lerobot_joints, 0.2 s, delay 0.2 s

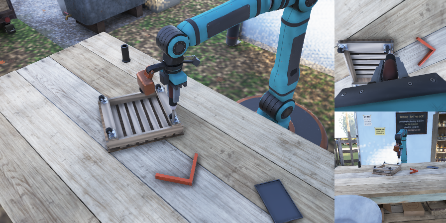R joints 17 2 97 0 80 -1, 656 -178 199, 0 1 -100, 27 96 1, 30. Base. Camera 1260 389 889, -52 -52 -68, -69 72 -1
{"j1.pos": 16.8, "j2.pos": 2.5, "j3.pos": 97.2, "j4.pos": 0.4, "j5.pos": 80.4, "j6.pos": -1.3, "grip.pos": 27, "forward.pos": 0.0, "left.pos": 0.0, "turn_left.pos": 0.0}

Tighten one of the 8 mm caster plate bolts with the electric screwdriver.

{"j1.pos": 16.7, "j2.pos": 2.4, "j3.pos": 97.7, "j4.pos": 0.2, "j5.pos": 79.8, "j6.pos": -1.2, "grip.pos": 0, "forward.pos": -0.1, "left.pos": -0.1, "turn_left.pos": 0.0}
